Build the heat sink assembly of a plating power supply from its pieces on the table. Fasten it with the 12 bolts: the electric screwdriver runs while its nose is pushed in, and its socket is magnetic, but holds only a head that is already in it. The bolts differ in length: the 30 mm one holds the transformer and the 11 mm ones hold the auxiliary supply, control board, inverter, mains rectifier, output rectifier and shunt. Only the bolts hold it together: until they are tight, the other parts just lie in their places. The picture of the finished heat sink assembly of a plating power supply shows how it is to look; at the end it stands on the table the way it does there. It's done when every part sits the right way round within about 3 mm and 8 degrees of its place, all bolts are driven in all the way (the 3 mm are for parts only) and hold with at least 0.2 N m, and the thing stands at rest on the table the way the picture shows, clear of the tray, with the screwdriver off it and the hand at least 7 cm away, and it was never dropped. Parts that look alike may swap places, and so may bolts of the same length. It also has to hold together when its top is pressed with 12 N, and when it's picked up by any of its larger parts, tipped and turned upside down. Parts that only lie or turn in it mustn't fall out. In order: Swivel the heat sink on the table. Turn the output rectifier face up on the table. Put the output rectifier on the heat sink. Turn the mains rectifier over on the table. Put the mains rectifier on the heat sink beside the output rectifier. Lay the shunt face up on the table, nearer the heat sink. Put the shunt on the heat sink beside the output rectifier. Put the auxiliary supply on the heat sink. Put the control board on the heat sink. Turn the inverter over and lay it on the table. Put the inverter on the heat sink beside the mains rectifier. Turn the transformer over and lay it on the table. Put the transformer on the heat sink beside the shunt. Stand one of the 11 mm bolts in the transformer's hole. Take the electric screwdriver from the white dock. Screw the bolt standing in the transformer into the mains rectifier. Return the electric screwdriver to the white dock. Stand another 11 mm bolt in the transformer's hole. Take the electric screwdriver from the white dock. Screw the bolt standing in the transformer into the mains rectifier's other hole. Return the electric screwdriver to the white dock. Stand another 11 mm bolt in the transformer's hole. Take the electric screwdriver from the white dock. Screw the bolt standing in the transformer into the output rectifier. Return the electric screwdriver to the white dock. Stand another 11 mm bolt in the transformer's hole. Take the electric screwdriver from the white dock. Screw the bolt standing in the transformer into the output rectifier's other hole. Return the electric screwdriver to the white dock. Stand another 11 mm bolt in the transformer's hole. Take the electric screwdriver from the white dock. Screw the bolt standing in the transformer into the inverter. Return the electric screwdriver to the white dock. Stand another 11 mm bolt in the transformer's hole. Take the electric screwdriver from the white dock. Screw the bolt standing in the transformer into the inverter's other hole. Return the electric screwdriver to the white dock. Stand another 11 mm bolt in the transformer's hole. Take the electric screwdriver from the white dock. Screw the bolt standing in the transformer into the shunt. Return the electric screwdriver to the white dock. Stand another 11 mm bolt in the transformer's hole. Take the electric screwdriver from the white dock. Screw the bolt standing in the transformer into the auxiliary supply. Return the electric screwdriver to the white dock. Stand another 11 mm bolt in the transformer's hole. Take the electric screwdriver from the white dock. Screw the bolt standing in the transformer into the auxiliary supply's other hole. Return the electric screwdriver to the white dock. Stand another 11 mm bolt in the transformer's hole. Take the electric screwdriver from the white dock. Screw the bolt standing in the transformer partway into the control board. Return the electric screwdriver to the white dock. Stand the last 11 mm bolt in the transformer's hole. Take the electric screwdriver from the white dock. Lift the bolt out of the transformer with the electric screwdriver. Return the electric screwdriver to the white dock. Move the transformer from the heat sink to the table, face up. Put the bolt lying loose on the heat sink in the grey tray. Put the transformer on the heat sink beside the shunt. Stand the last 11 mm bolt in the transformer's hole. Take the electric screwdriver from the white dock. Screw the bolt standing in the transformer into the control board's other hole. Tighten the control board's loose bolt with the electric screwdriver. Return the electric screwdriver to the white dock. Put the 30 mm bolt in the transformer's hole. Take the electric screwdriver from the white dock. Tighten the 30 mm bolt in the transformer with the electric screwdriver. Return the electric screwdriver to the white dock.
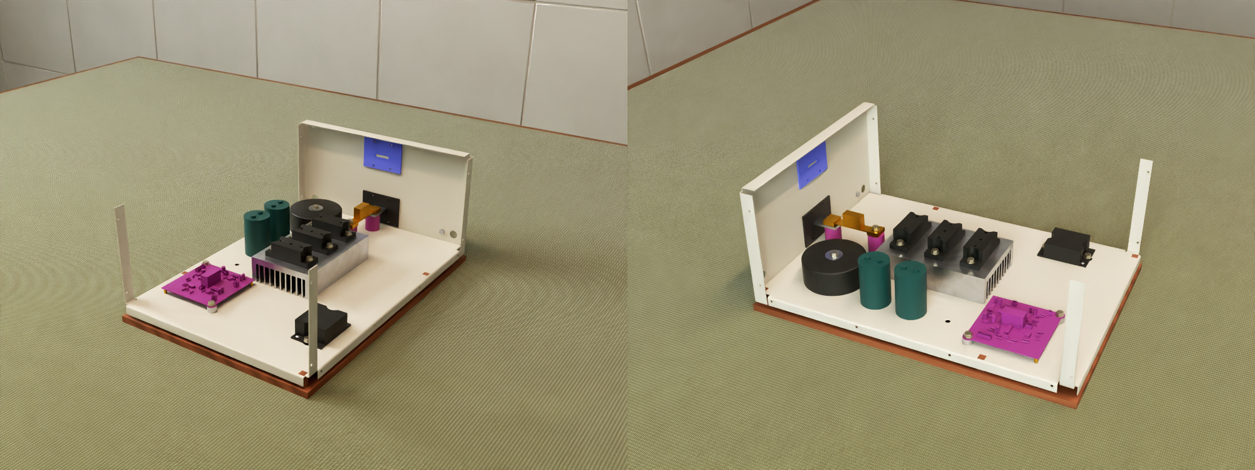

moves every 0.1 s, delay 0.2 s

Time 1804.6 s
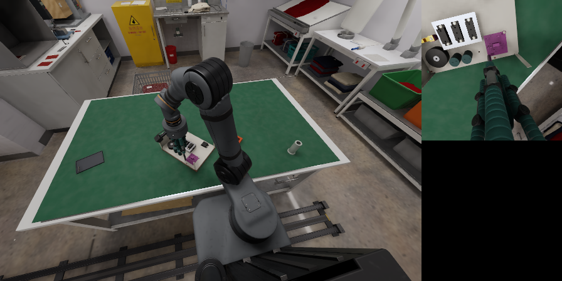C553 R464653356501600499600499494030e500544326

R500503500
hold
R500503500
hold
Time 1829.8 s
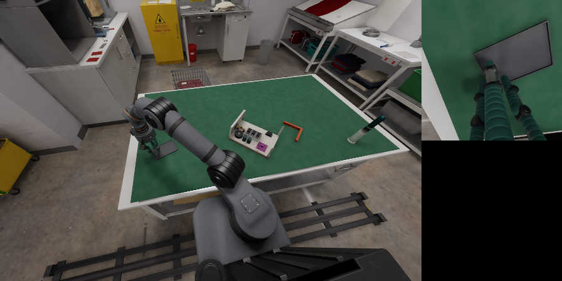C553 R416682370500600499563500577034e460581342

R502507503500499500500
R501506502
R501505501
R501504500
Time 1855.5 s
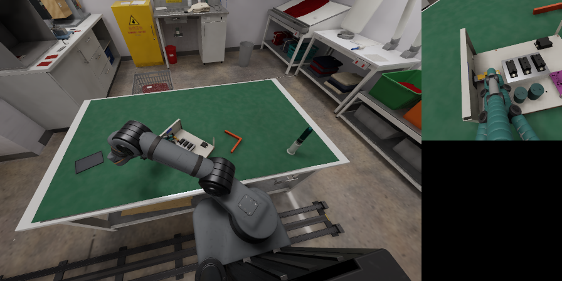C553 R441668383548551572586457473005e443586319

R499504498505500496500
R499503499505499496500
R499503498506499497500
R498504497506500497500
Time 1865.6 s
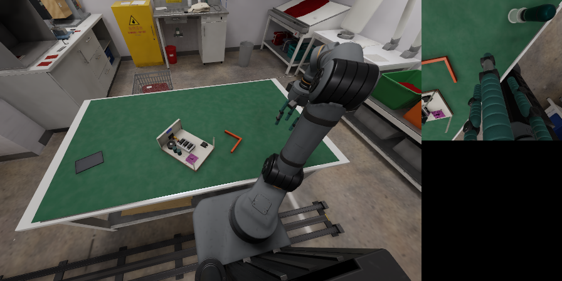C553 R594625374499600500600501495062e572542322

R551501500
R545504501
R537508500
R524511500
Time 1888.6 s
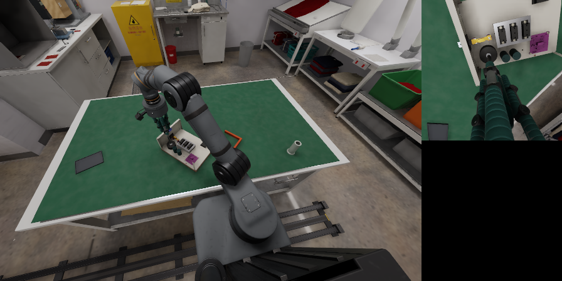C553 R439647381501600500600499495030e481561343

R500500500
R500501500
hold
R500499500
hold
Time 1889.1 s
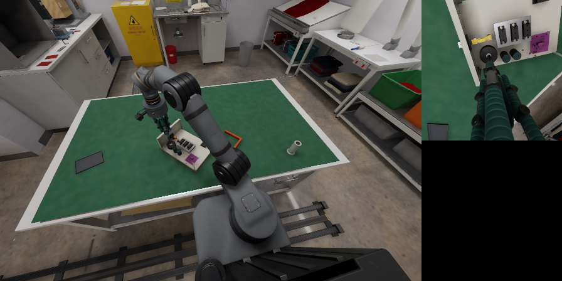C553 R439648382501600500600499495030e481561343

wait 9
R500499499
hold
R501499499
hold
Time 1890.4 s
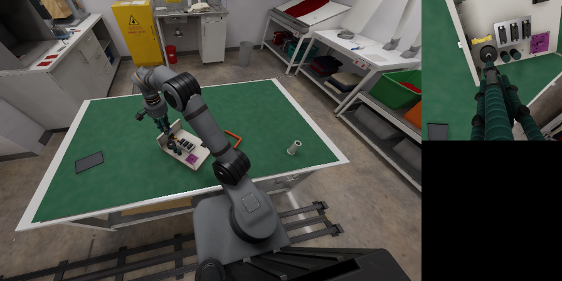C553 R439648381501600500600499495030e481561343

R501499500
R501500501
R500500501
R499499500
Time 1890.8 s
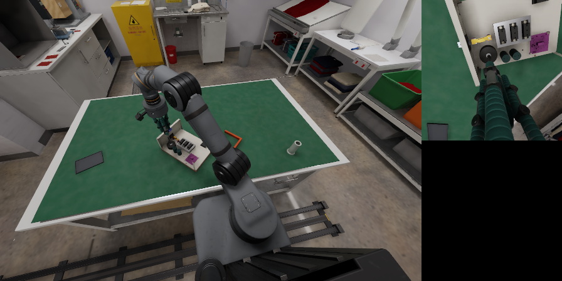C553 R439648381501600500600499495030e481561343

R499499499
hold
R501499499
hold
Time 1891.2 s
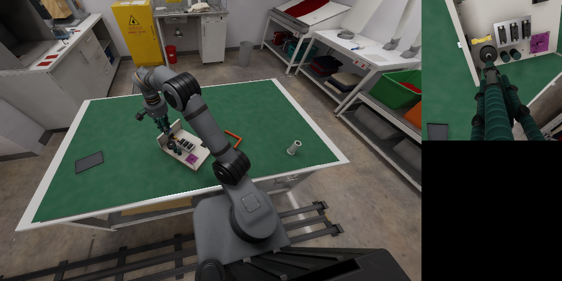C553 R439648381502600500600498495030e481561343

R501499500
R500499501
hold
R499499500
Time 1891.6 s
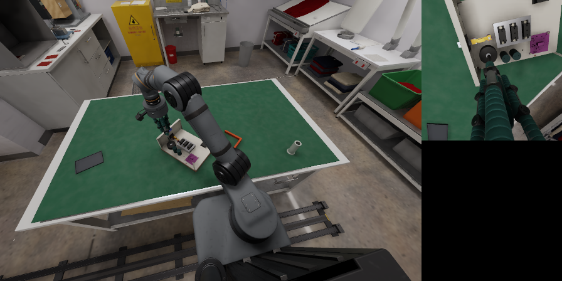C553 R439648381501600500600499495030e481561343

R499499499
R500499499
R501499499
R502499500
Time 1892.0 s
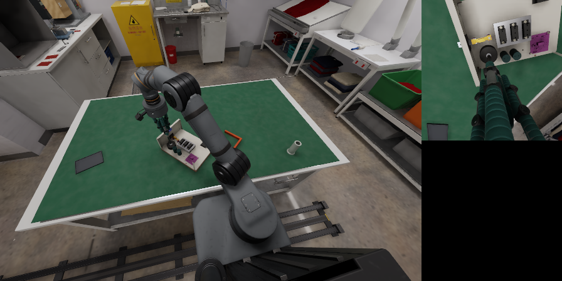C553 R439648381502600500600498495030e481561343

hold
R500500501
hold
hold
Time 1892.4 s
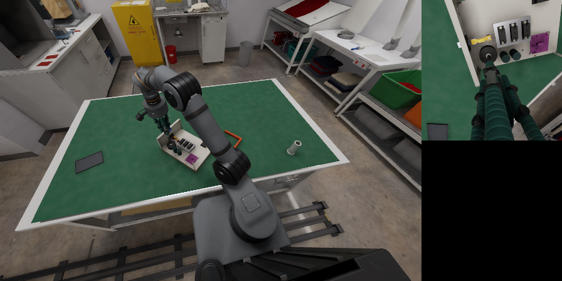C553 R440648381501600500600499495030e481561343

R500499500
hold
hold
hold
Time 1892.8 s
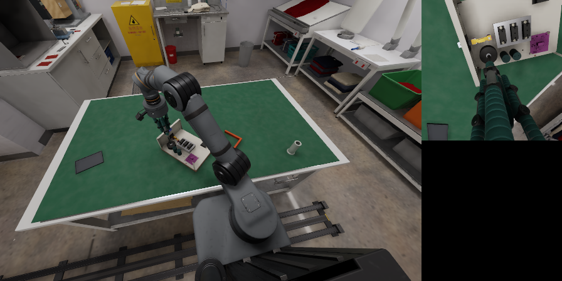C553 R439648382501600500600499495030e481561343

hold
R500500500
hold
hold
R500500500
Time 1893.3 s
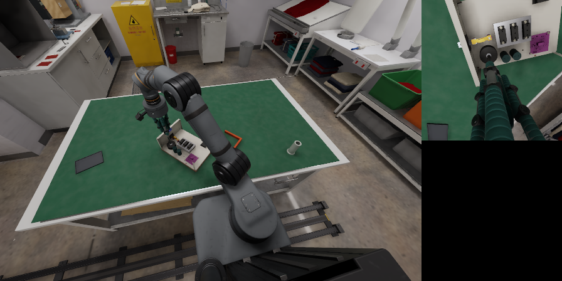C553 R439648382501600500600499495030e481561343

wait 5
R500501500
R500503500
hold
R500503500
R500504500
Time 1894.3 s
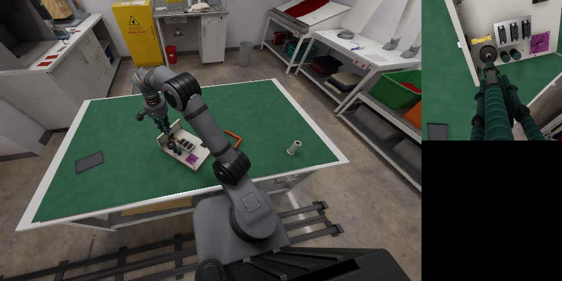C553 R439648382501600500600499495030e481561343

hold
hold
hold
R500504500
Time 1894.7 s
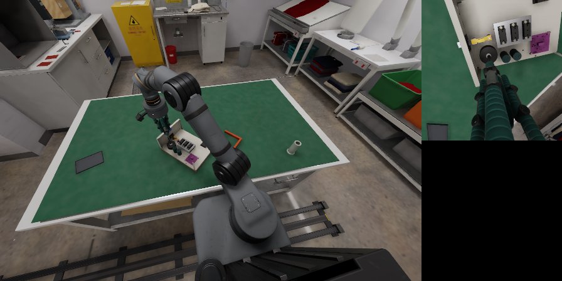C553 R439648382501600500600499495030e481561343

hold
hold
hold
R500504500
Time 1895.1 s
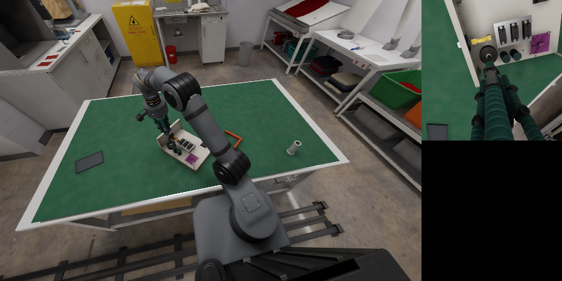C553 R439649382501600500600499495030e481561343

hold
hold
hold
R500504500
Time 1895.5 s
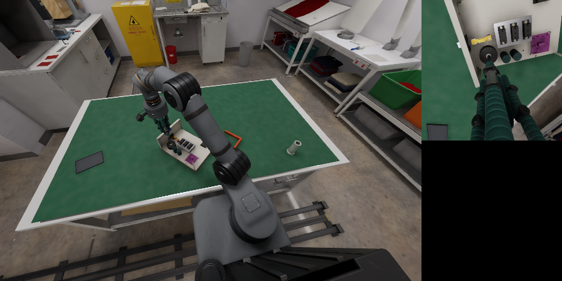C553 R439649382501600500600499495030e481561343

hold
hold
R500504500
hold
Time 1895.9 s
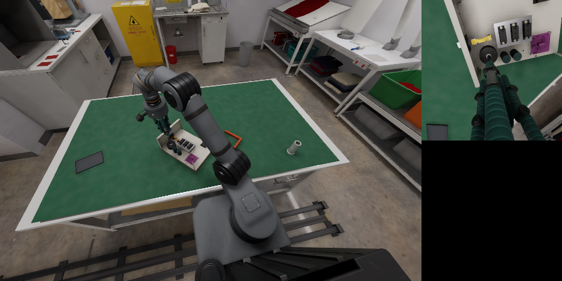C553 R439649382501600500600499495030e481561343

hold
R500504500
hold
hold
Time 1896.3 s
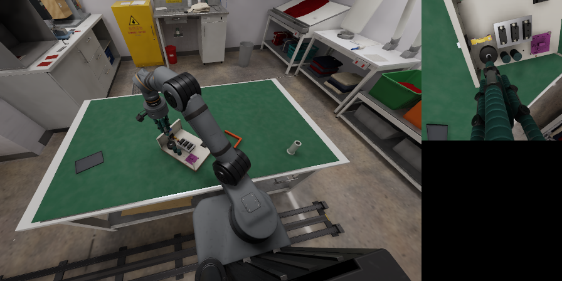C553 R439649382501600500600499495030e481561343

hold
R500504500
hold
hold
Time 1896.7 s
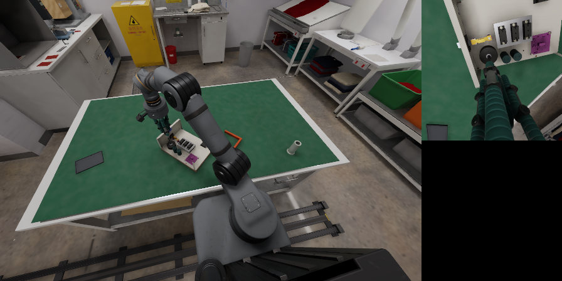C553 R439649382501600500600499495030e481561343

R499504500
hold
R500504500
R500504500
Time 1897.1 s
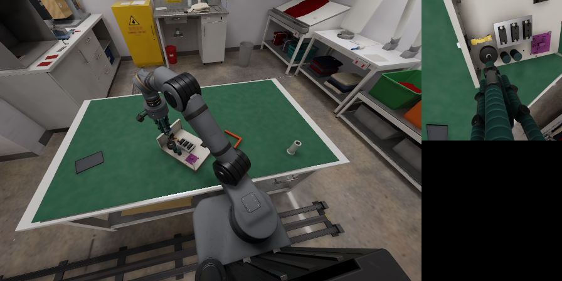C553 R439649382501600500600499495030e481561344

hold
hold
hold
R500504500
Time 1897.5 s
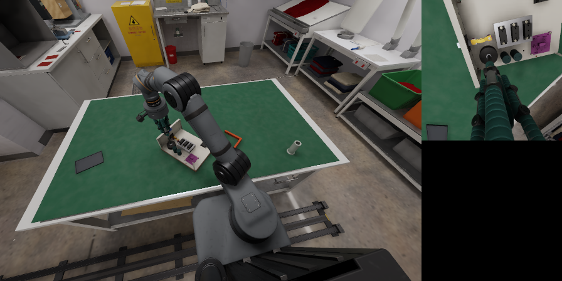C553 R439650382501600500600499495030e481561344

hold
R500504500
hold
hold
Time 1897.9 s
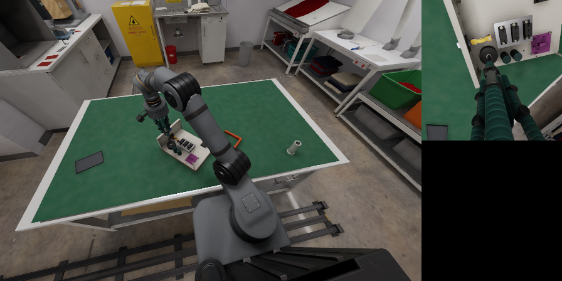C553 R439650382501600500600499495030e481561344

R499504500
hold
R500504500
R500504500
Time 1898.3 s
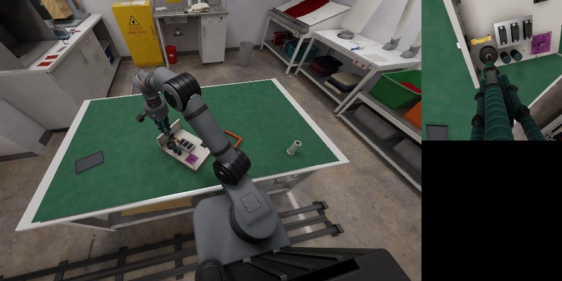C553 R439650382501600500600499495030e481562344

R500504500
hold
R500506501
R500504500
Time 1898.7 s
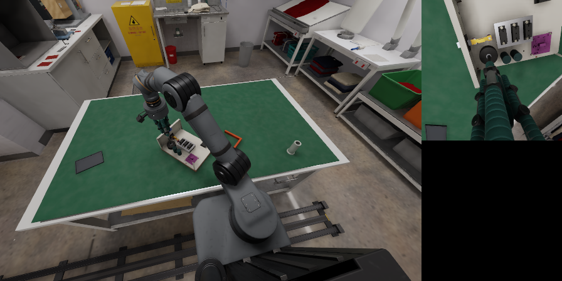C553 R439650382501600500600499496030e481561344

hold
hold
hold
Re493497496
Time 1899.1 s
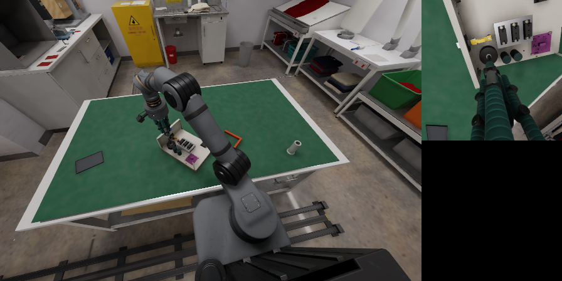C553 R439650381501600500600499495030e481561344

hold
hold
hold
hold
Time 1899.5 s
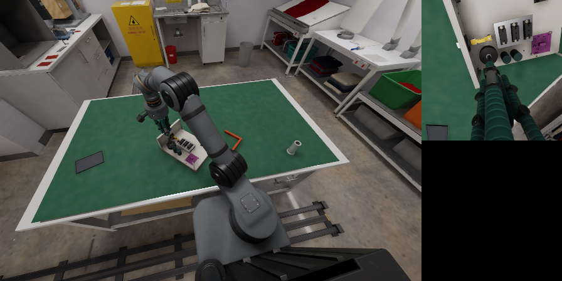C553 R439650382501600500600499495030e480560343

hold
hold
R500502500
R500500500
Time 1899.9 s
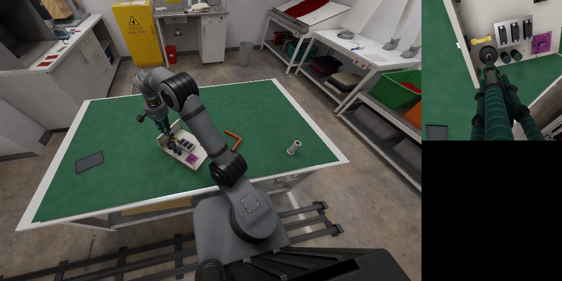C553 R439650381501600500600499495030e479560342

R500495500
R502489500
R507480499
R514472498
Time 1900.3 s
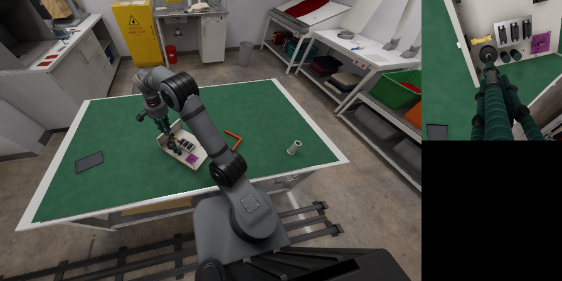C553 R439649381501600500600499495030e480560342

R523467499
R530464499
R536464498
R539466497
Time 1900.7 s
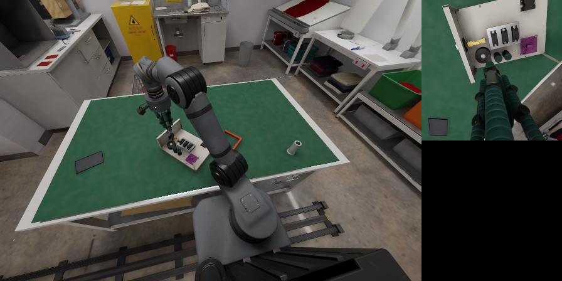C553 R447636381501600501600499495030e485555339

R542472498
R545480499
R548489499
R551495498
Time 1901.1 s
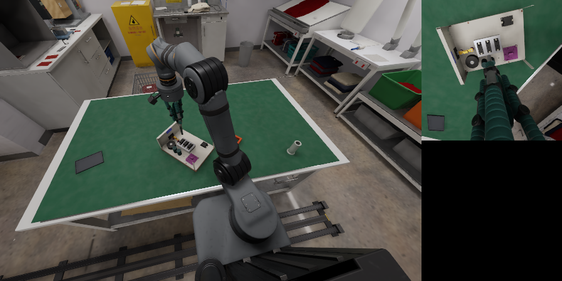C553 R464623380501600501600499495030e499547334

R552498497
R552499497
R552499497
R552499498
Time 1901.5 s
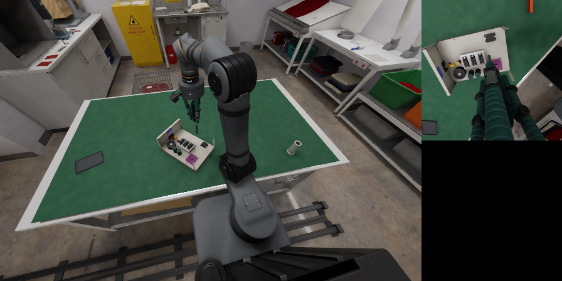C553 R486621379500600501600500495030e514542329

R552499498
R552500497
R551500497
R552499497
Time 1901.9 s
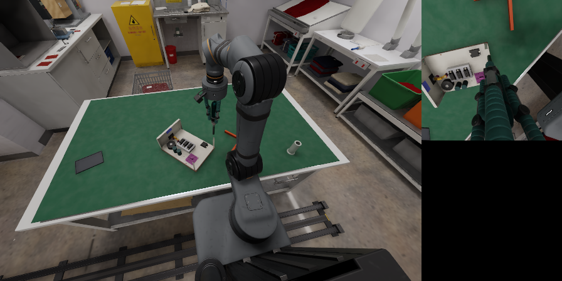C553 R509621379500600501600500495030e527540324

R552499497
R552500497
R552500498
R552500498
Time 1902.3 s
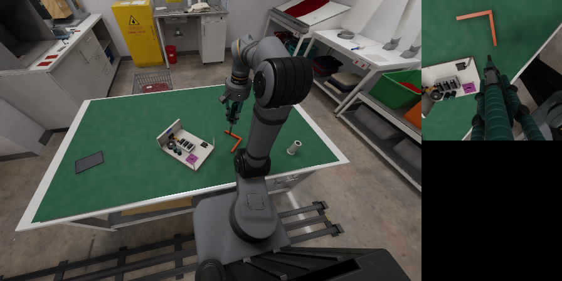C553 R532621377500600500600500495030e537539319

R552499498
R552499498
R552499497
R552499497
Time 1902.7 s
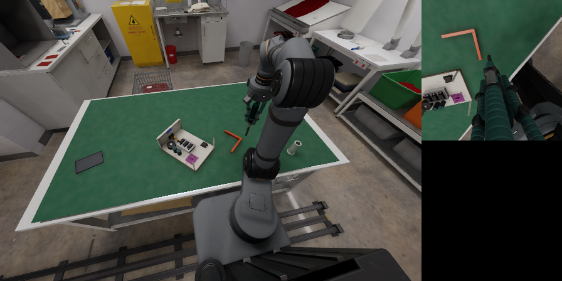C553 R555621377500600500600500495030e546539318

R552499497
R552499498
R552498498
R552499498
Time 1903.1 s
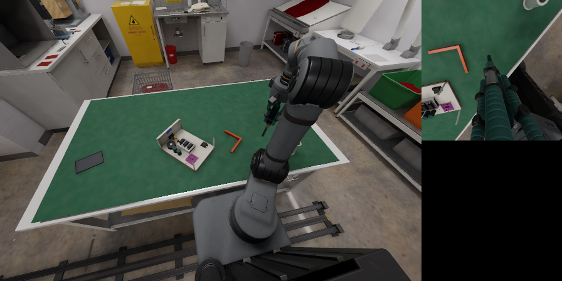C553 R578621376500600500600500495030e556540320

R552500498
R551503498
R550507499
R549511498
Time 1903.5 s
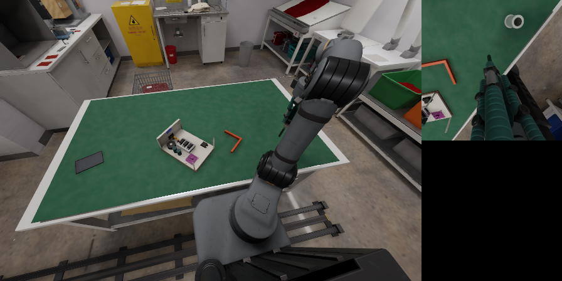C553 R600621375500600500600500495030e568542324

R548516498
R544520498
R534524499
R523527499
